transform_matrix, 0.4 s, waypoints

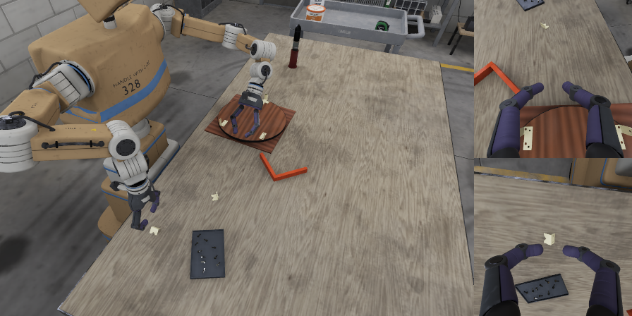R 339 -386 56, 0 0 -100, -6 100 0, 28, tips 0 -23 130, 0 22 131. L 464 52 83, -5 -69 -72, -100 8 -2, 30, tips 0 24 146, 0 -23 147. Base. Camera 758 -761 824, -25 65 -71, 93 37 1
right matrix: -0.998 -0.060 0.004 0.339 -0.060 0.998 0.004 -0.386 -0.004 0.004 -1.000 0.056; gripper: 0.028; thumb: 0.000 -0.023 0.130; index: 0.000 0.022 0.131
left matrix: -0.073 -0.996 -0.046 0.464 -0.716 0.085 -0.693 0.052 0.694 -0.018 -0.720 0.083; gripper: 0.030; thumb: 0.000 0.024 0.146; index: 0.000 -0.023 0.147
base: 0.000 0.000 0.000

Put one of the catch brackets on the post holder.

right matrix: -0.998 -0.060 0.004 0.339 -0.060 0.998 0.002 -0.391 -0.004 0.002 -1.000 0.033; index: 0.000 0.022 0.130
left matrix: -0.073 -0.996 -0.046 0.464 -0.716 0.085 -0.693 0.052 0.695 -0.017 -0.719 0.083; thumb: 0.000 0.024 0.145; index: 0.000 -0.023 0.146
